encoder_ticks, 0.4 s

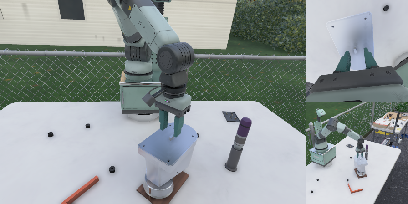R joints 21 43 45 100 -35 52 -97, 482 64 230, -2 3 -100, -71 -71 -1, 42. Camera 923 -43 551, -89 10 -45, 9 100 4
2287,2541,2558,3190,1652,2642,949,42

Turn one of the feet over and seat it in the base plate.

2441,2575,2617,3152,1787,2726,843,42
